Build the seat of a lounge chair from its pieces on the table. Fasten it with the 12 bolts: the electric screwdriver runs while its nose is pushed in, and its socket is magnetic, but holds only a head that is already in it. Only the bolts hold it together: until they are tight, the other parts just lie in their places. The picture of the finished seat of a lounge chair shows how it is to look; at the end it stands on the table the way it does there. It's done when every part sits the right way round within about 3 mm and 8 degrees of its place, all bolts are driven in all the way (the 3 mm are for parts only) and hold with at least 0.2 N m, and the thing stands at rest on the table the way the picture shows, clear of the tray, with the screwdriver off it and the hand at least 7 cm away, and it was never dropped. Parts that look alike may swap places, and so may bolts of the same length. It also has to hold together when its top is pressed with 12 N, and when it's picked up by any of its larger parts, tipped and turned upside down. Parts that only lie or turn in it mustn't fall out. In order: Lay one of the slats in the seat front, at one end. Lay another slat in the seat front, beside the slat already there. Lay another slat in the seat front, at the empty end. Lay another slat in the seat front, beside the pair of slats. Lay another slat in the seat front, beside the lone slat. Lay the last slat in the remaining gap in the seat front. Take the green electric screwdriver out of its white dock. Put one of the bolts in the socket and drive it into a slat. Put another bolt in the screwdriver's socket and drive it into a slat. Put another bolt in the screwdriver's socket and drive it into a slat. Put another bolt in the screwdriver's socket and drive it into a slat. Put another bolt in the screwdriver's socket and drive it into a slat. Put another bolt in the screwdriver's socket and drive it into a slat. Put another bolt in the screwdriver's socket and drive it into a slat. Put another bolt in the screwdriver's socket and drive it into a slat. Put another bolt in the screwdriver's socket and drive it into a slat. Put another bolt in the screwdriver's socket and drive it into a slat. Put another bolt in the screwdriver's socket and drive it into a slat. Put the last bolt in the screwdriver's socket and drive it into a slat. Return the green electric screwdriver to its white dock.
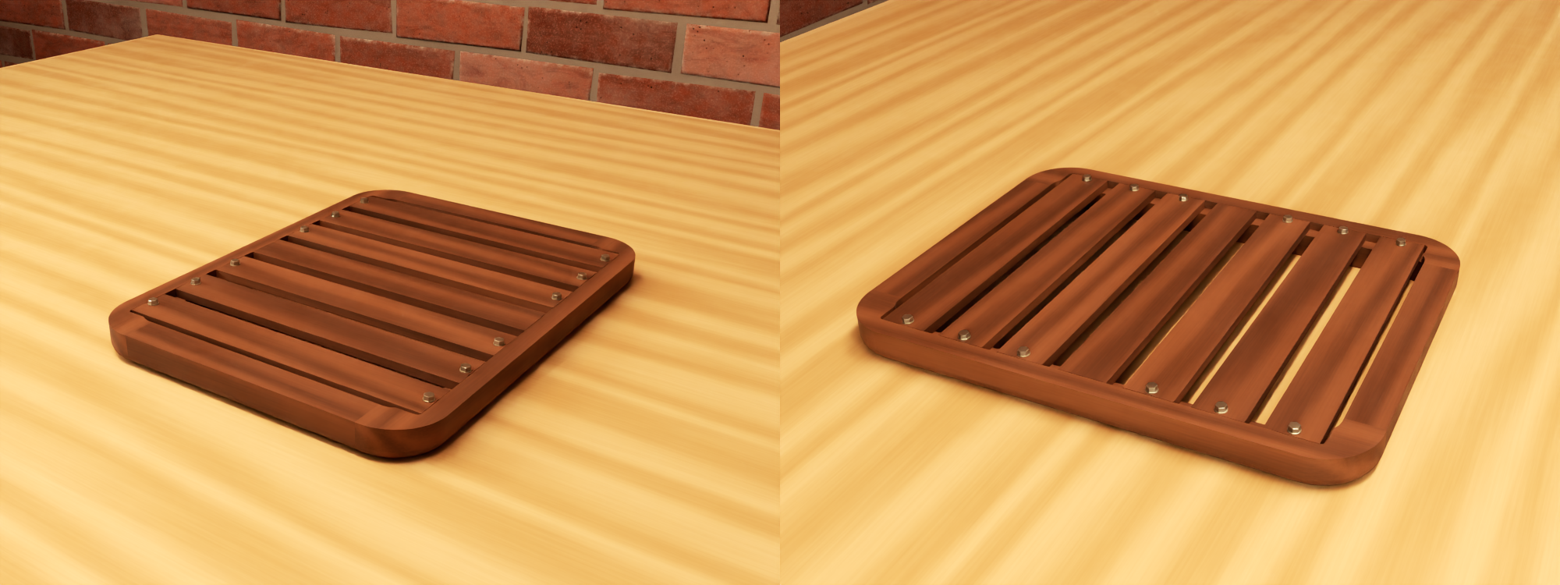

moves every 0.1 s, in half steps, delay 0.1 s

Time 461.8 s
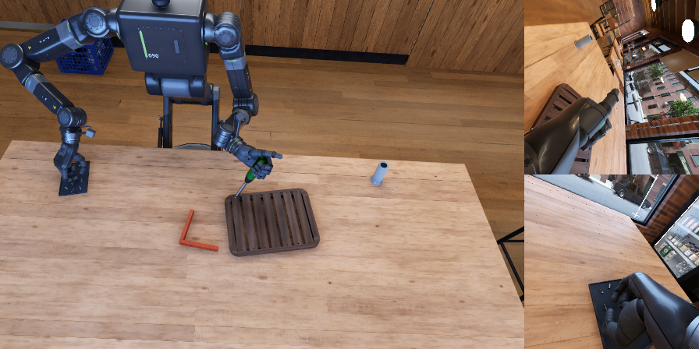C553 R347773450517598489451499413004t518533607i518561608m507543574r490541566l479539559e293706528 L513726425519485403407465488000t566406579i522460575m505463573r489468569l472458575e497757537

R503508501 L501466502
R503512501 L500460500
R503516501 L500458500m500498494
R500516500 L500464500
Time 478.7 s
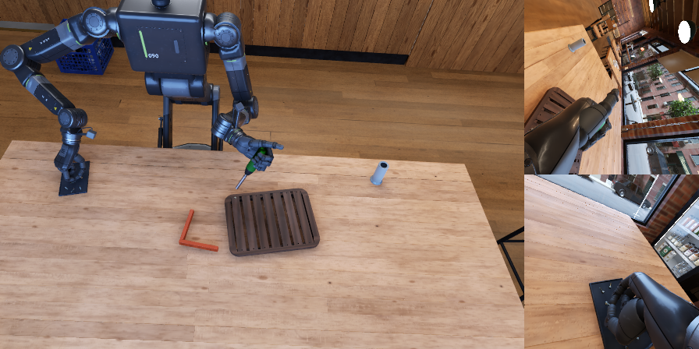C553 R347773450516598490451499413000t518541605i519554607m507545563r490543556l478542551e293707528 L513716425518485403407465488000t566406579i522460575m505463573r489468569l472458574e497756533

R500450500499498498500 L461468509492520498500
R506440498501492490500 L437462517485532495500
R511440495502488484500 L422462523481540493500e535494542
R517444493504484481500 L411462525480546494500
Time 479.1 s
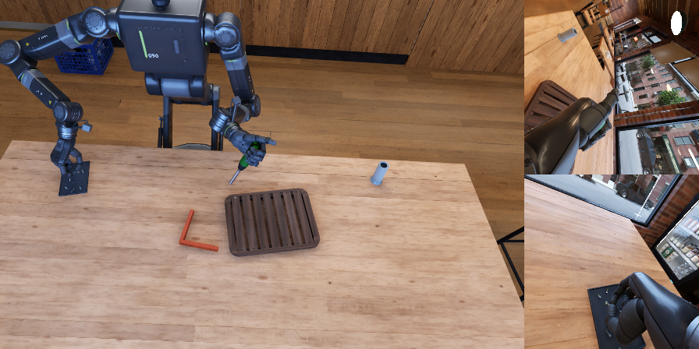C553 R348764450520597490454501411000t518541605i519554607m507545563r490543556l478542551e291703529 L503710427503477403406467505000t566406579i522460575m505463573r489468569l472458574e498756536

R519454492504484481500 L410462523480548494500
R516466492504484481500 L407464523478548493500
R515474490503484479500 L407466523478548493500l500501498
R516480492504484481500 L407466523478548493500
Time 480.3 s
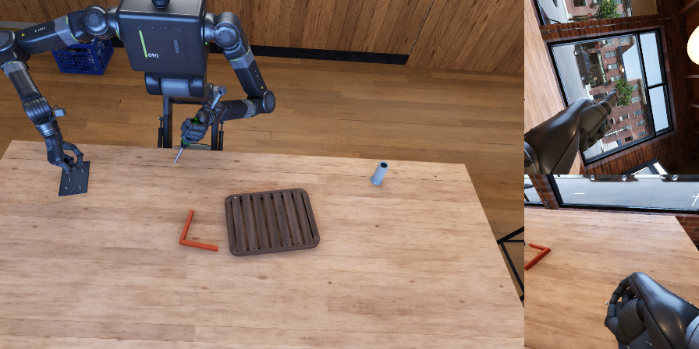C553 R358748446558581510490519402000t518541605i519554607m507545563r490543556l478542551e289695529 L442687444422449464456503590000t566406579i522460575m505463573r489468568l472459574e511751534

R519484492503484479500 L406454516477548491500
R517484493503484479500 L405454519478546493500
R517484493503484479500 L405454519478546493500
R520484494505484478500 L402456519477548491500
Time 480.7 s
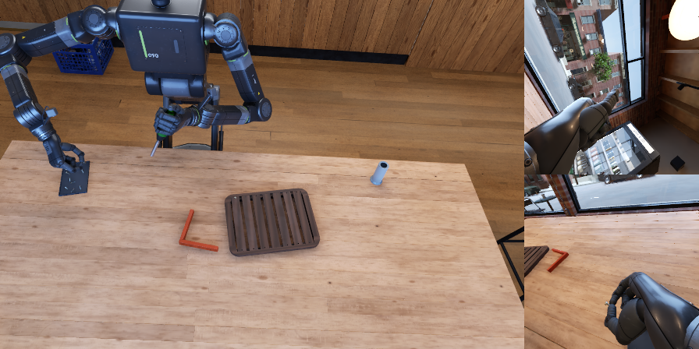C553 R361745445566573517502521402000t518541605i519554607m507545563r490543556l478542551e289696528 L425679449414449494483517597000t566406579i522460575m505463573r489468568l472459574e508750524

R522484493505484478500 L400458515477548491500e456476407
R523482492505482478500t501504498e512518475 L400460515477546491500
R522480490505482478500 L406462516477544491500
R524478489504480476500 L423468514483536492500r500498495
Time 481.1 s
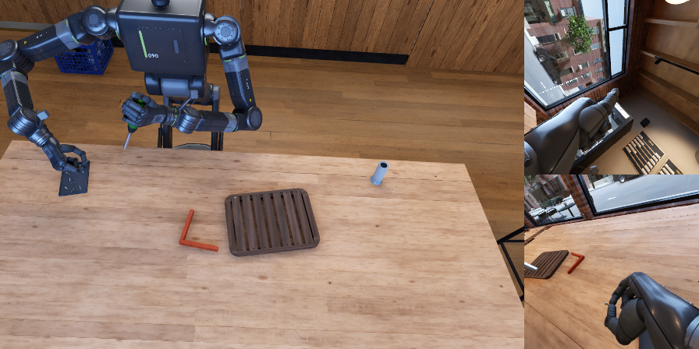C553 R365742444573562527517523404000t518541605i519553607m507545563r490543556l478542551e291700524 L405672454416455529516532593000t566406579i522460575m505463573r489468568l472459574e498747507

R525478491502480475500 L447476511488526493500
R527480494504480473500 L473484506493512497500
R528478496505480475500
R528478496504480476500
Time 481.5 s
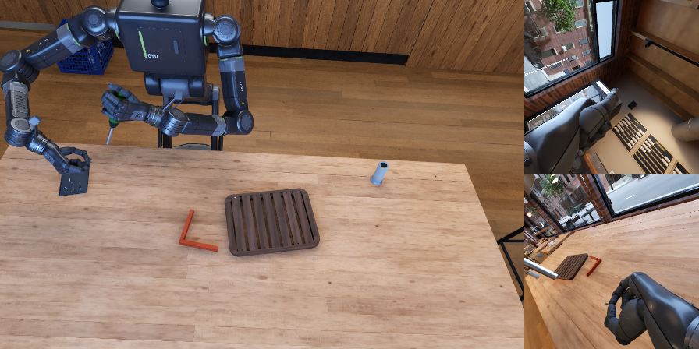C553 R369737442579546541535521409000t518541606i519553607m507545563r490543556l478542551e297707516 L395669456420460545531538587000t566406579i522460575m505463573r489468568l472459574e489742497

R531474496504480476500 L504496502499500498500
R534472497505480475500
R539464498505480475500
R550454500504480476500 L501498502497500499500
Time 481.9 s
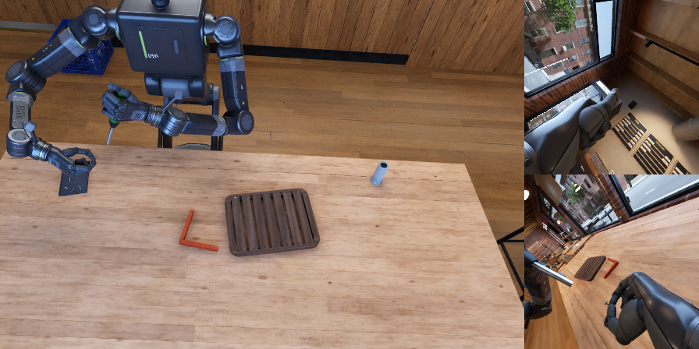C553 R374732442579533551549517414000t518541606i519553607m507545563r490543556l478542551e302711511 L396669456420461545531537587000t566406579i522460575m505463573r489468568l472459574e490742497

R556448502503484479500
R550456503501490487500
R535470506
R520482506
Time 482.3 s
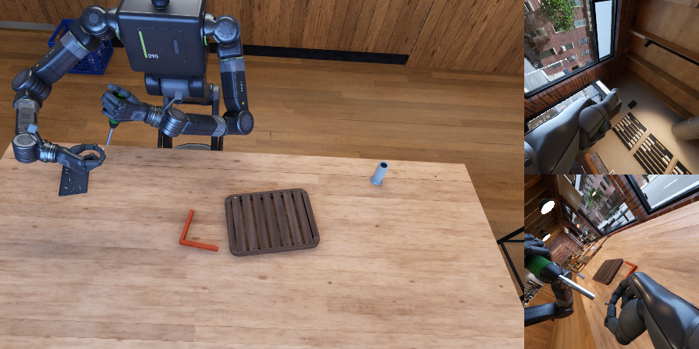C553 R384723442577523560559511420000t518541606i519553607m507545563r490543556l478542551e308715504 L396669456420461546531538587000t566406579i522460575m505463573r489468568l472459574e490742497

R512490507
R506494506
hold
hold
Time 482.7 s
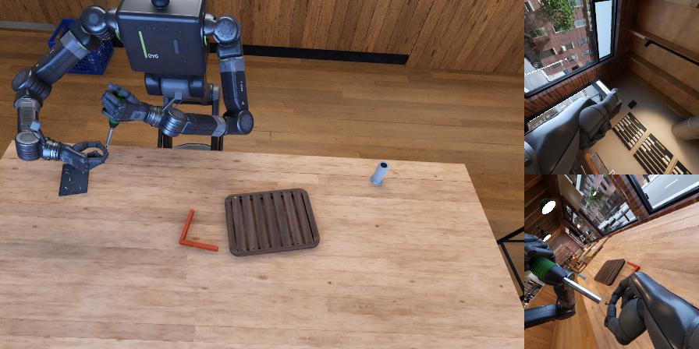C553 R386722443577523559559511420000t518541606i519553607m507545563r490543556l478542551e308714504 L395669456420461546531538587000t566406579i522460575m505463573r489468568l472459574e490742497

R501496502
hold
Rt500504498
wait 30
R504498502500502500500
R504500507496512498500 L503496501500494500500
R504502509492522496500e475500538 L502496499503490501500
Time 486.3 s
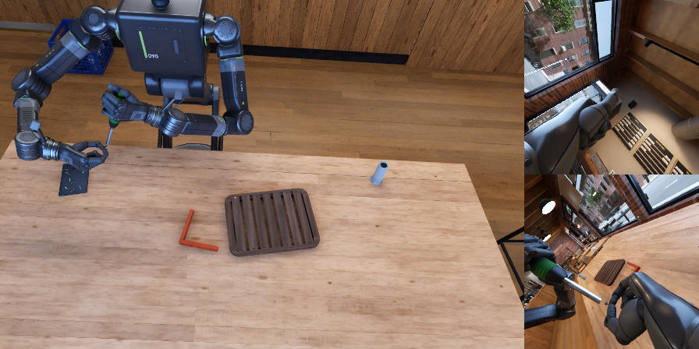C553 R386722442578523558558511419000t518541606i519553607m507545563r490543556l478542551e307715506 L396669456420461545531538587000t566406579i522460575m505463573r489468568l472459574e490742497

R502500511491526497500 L502494499506488501500
R503496508491526497500 L502494499506490501500
R503496505488528496500 L502496499504490502500
R503496505488528496500 L501498497503488501500
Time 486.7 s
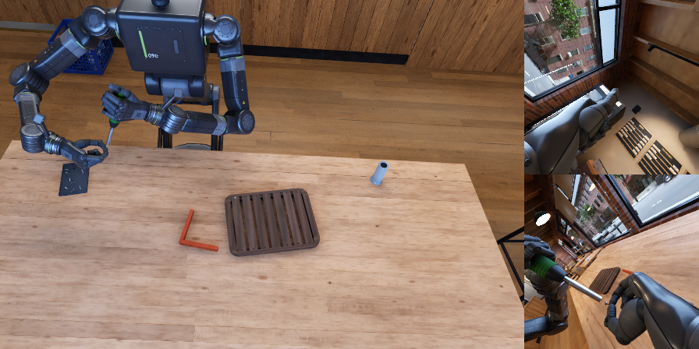C553 R387722444587524543543504410000t518541606i519553607m507545563r490543556l478542551e302714515 L395669455417459538524535591000t566406579i522460575m505463573r489468568l472459574e491742498

R502494503488526496500 L501496497504488502500
R502492503489524498500 L502494499504490502500
R502494503493516497500 L501496502503494501500
hold
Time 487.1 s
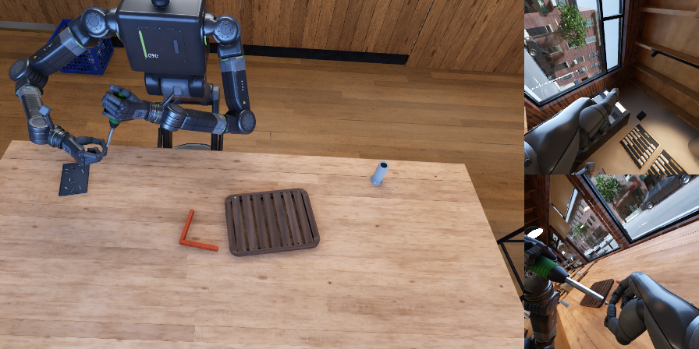C553 R387721443594525525527496404000t518541606i519553607m507545563r490543556l478542551e299714521 L395669454415457530517533593000t566406579i522460575m505463573r489468568l472459574e492742498

hold
hold
hold
hold
R502498503
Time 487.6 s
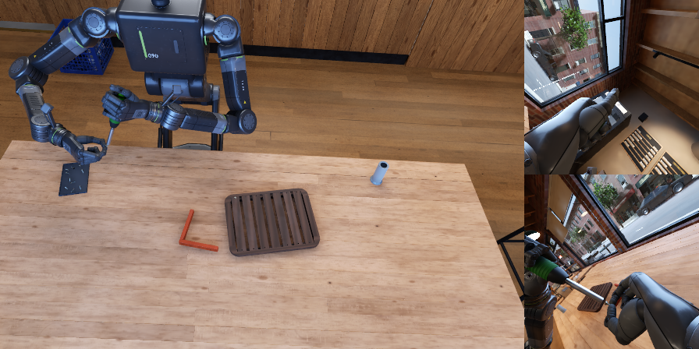C553 R387721443594524524526496403000t518541606i519553607m507545563r490543556l478542551e299715521 L395669454415457530516532593000t566406579i522460575m505463573r489468568l472459574e492742498

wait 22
R506496501498500501500
R507494500
R508492502
R506490501498500501500
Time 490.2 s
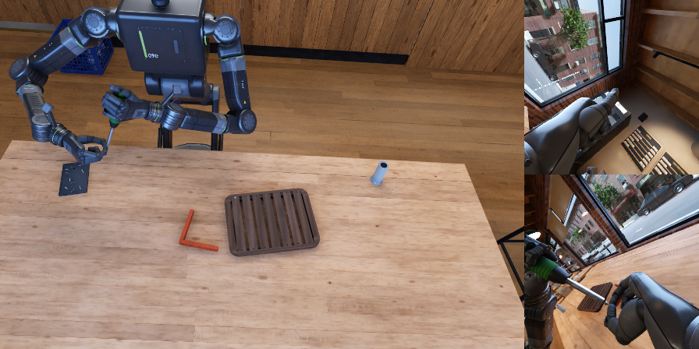C553 R388721443594525524526495403000t518541606i519553607m507545563r490543556l478542551e299715521 L395669454415457530516532593000t566406579i522460575m505463573r489468568l472459574e492742498

R506490501499498503500
R506490501501494502500
R507492503506490501500
R506492501506486501500 L501498502l500501498
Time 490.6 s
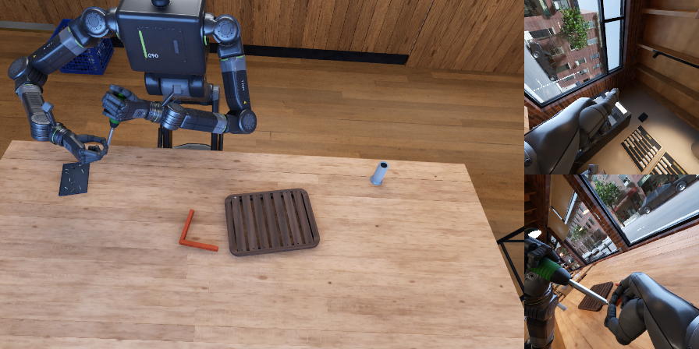C553 R388720443593525527529497404000t517541606i519553607m507545563r490543556l478542551e299714519 L395668454415457530516532593000t566406579i522460575m505463573r489468568l472459574e493742498

R503492501507484503500
R502494499508482502500
R504494499508482502500
R506496501509480503500
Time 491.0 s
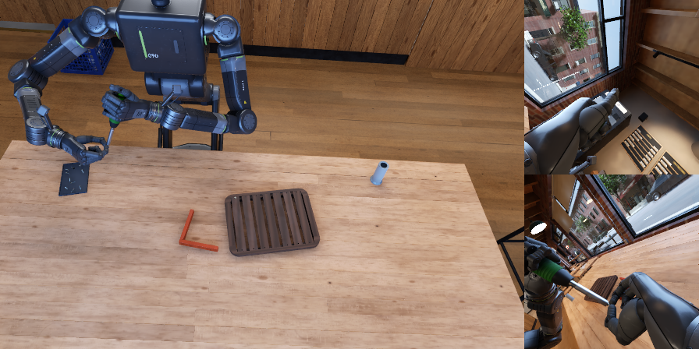C553 R388719443589524539540502408000t517540606i519553607m507545563r490543556l478542551e302714514 L395669454415457530516532593000t566406579i522460575m505463573r489468568l472459574e492742498

R507496503
R503494505498498501500
R502494506494510499500
R502494506492516498500
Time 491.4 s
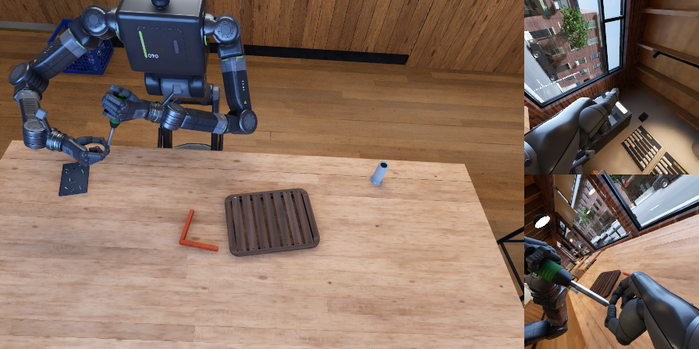C553 R388719444587524542542503410000t517540606i519553607m507545563r490543556l478542551e302714513 L395668454415457530516532593000t566406579i522460575m505463573r489468568l472459574e493741497

R502498503493514500500
R500502500494508499500
R497508499500502500500
R494516499503496501500e502502496
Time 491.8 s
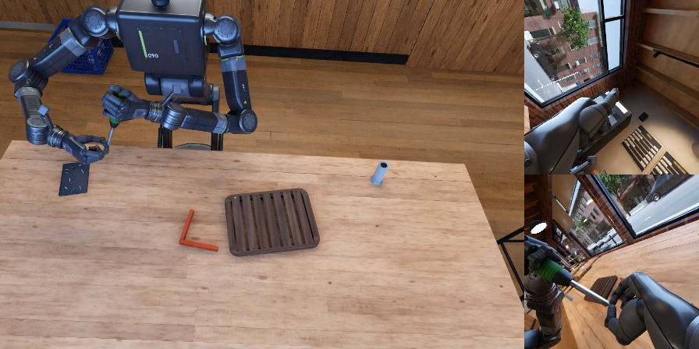C553 R388720443590525536537500407000t517540606i519553607m507545563r490543556l478542551e301714516 L395669454415457530516532593000t566406579i522460575m505463573r489469568l472459574e493742498

R492520498503494501500
R491522497
R494516499
R498510501
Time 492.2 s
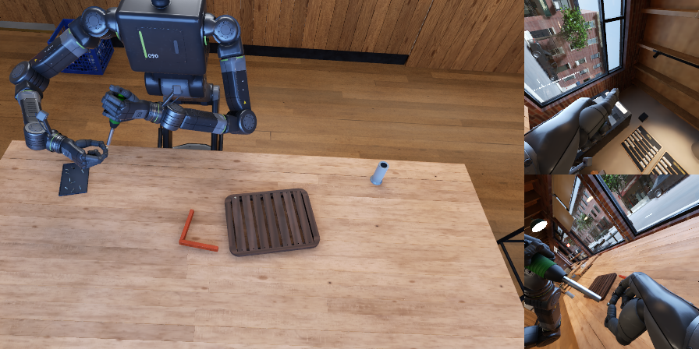C553 R386724443589525538539501408000t517540606i519553607m507545563r490543556l478542551e302716515 L395669453415457530516532593000t566406579i522460575m505463573r489469568l472459574e492742498

hold
hold
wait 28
R504492502
R505488504501498502500
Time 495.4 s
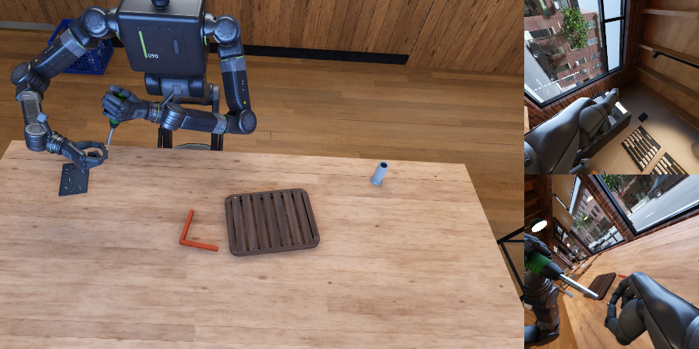C553 R386724443589525538539501408000t517540606i519553607m507545563r490543556l478542551e302716515 L395669454415457530516532593000t566406579i522460575m505463573r489469568l472459574e492742498

R508484504
R509482503
R509482503
R508484504502500499500
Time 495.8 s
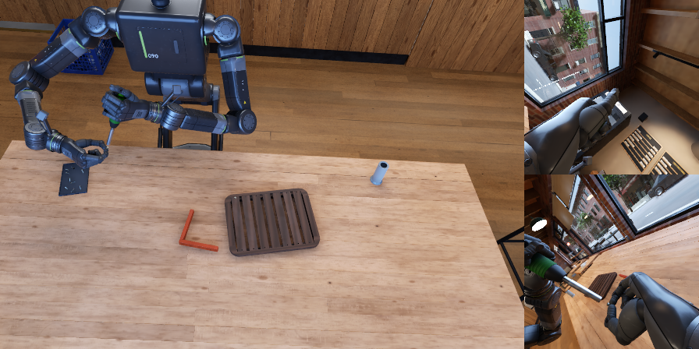C553 R387722443589525539540502408000t517540606i519553607m507545563r490543556l478542551e302715515 L395669454415457530516532593000t566406579i522460575m505463573r489469568l472459574e492742498

R505488504
R504490502
R504490502
R505492504
